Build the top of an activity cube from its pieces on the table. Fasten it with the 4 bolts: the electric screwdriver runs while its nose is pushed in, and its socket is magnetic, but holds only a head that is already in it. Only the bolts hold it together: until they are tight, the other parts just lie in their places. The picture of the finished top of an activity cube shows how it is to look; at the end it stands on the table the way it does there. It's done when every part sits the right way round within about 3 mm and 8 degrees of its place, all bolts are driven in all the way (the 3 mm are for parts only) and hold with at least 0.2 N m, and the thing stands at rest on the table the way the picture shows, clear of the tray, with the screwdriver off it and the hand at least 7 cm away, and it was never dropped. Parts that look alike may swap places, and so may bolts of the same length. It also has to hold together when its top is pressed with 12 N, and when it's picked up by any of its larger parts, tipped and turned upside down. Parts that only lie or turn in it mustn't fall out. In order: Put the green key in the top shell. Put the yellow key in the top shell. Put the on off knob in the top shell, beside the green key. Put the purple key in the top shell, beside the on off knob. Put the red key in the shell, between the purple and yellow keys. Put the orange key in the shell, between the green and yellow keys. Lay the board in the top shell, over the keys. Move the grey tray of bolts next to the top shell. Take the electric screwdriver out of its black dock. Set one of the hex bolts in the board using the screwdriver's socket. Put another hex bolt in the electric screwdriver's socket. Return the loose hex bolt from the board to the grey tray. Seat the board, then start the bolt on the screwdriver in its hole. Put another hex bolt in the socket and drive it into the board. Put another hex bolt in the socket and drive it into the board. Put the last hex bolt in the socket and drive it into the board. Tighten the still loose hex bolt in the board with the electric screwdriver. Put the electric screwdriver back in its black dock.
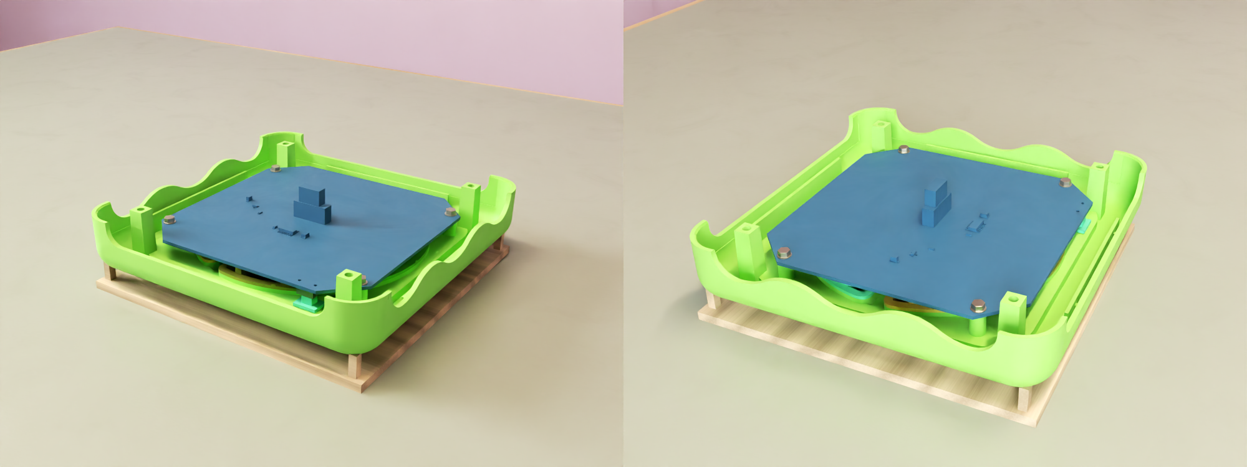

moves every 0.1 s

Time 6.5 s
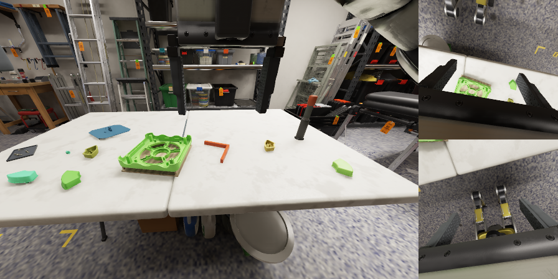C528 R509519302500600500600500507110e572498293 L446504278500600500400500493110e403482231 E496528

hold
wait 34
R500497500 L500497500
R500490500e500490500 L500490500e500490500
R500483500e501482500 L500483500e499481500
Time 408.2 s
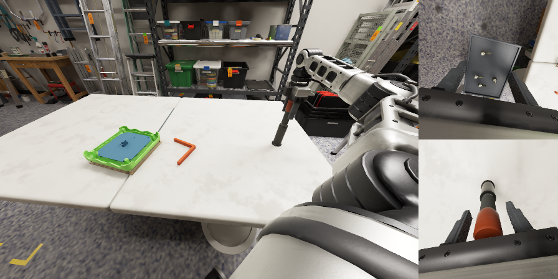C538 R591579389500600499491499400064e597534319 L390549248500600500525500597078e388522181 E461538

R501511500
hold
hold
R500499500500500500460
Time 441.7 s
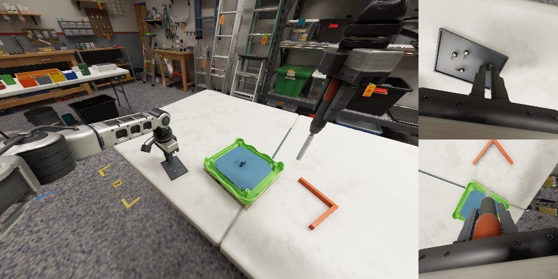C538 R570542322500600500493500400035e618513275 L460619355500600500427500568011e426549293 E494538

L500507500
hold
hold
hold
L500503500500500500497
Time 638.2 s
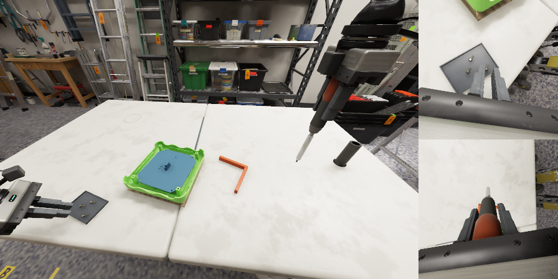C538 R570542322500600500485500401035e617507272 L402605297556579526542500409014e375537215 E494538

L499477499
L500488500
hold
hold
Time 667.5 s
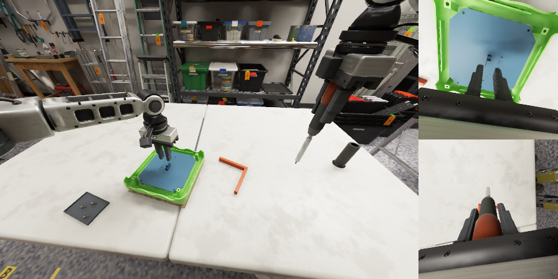C538 R570543322500600500485500401035e618508272 L463597340500600500404500527020e413532289 E494538

hold
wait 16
B500500502
R497499501500499500500 L496499499500499500500 B500500510
R491499505500498500500 L489500497500498500500 B500500523
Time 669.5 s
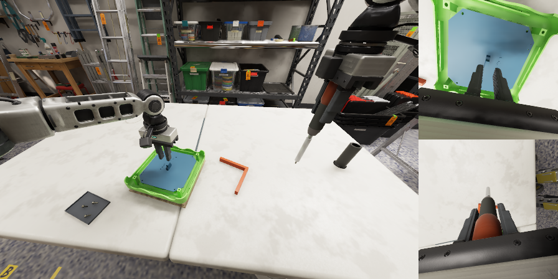C538 R569544322500600500486500401035e617508273 L462597340500600500404500527020e412532289 E494538

R484499509500496500500 L482500494500496500500 B500500537
R479499511500494500500 L478500491500495500500 B500500549
R479499511500494500500 L477500491500495500500 B500500558
R481498509501496500500 L480500491500495500500 B500500566
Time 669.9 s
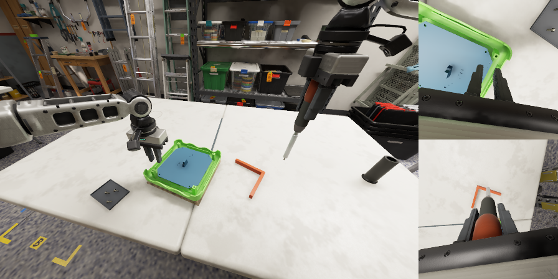C538 R561544327500600500493500400035e612505278 L454597337500600501402500520020e405532284 E494538

R485498507501497500500 L484500492500496500500 B500500571
R489499505500497500500 L488500494500497500500 B500500573
R493499503 L492500497 B500500572
L497500499 B500500569
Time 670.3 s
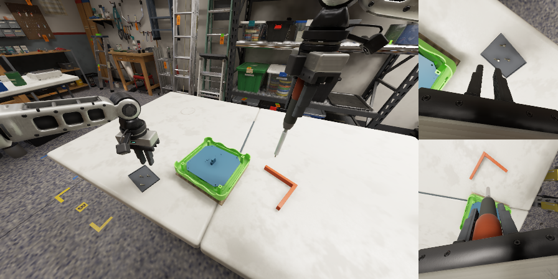C538 R556543329500600500497500400035e608504282 L448597334500600501401500515020e401532280 E494538

R503499499 L503499501 B500500563
R508499496500501500500 L508499503500501500500 B500500554
R512499494500503500500 L512500505500503500500 B500500544
R515499493501504500500 L516500507500504500500 B500500533
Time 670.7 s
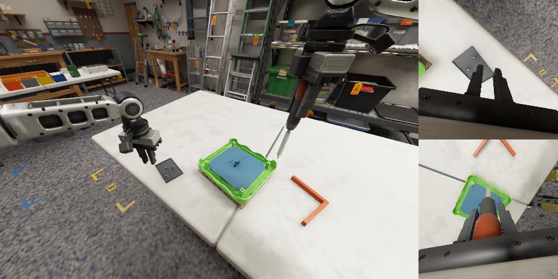C538 R559543328500600500495500400035e610505280 L451597335500600501402500517020e403532282 E494538

R518499491500505500500 L520500508500505500500e517497512 B500500520
R521499489500505500500 L523500509500505500500
R520500488500505500500e514505485 L523499508500505500500
R515499491500504500500 L518499506500504500500
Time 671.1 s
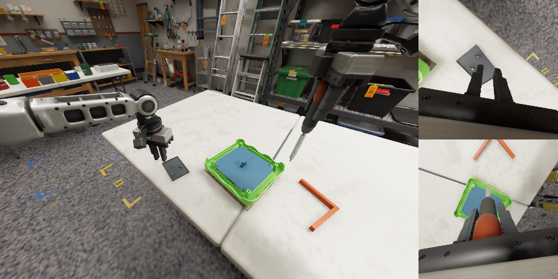C538 R567543323500600501488501401035e616508274 L460597339500600500403500525020e411532288 E494538

R508499495 L509500503
R502499498500501500500 L503501501500501500500
R501499499500501500500 L501500501
hold
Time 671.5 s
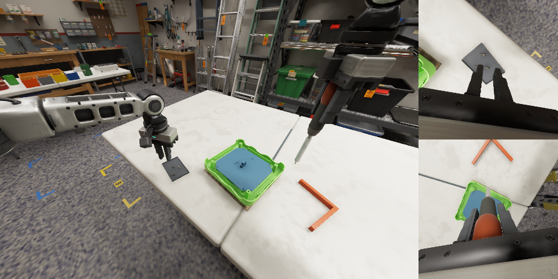C538 R570544322500600500485500401035e618509272 L463597340500600500404500527020e413532289 E494538

R500499500
hold
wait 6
L501501502500500500503
L503506508
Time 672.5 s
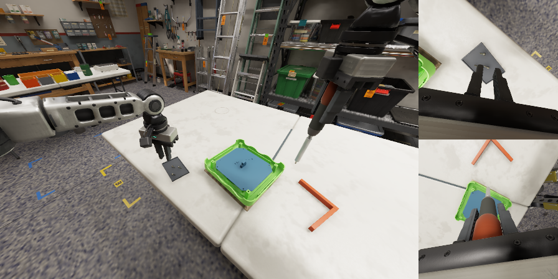C538 R570544322500600500485500401035e618509272 L463597341500600500404500527020e413532289 E494538

L506512516500500500497
L509516524
L510518527
L508516522500500500508
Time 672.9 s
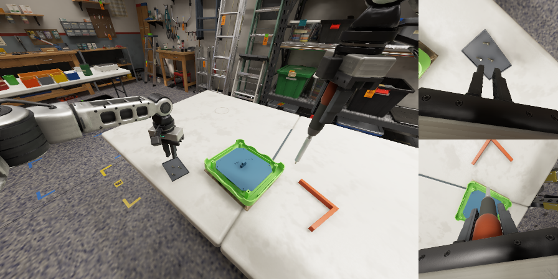C538 R569544322500600500485500401035e618509272 L466604350500600500404500527017e423537294 E494538

L506511515500500500497
L503505508
L501501502501500500497
hold
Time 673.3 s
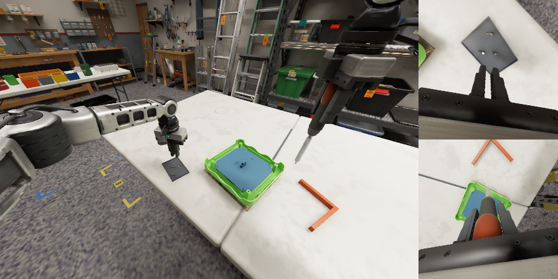C538 R569544322500600500485500401035e618509272 L468607354500600499404501527011e428540295 E494538

hold
hold
hold
hold
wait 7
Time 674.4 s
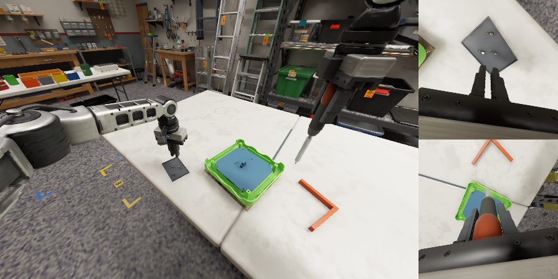C538 R570544322500600500485500401035e618509272 L468607354500600500404500527011e428539295 E494538

hold
hold
hold
hold
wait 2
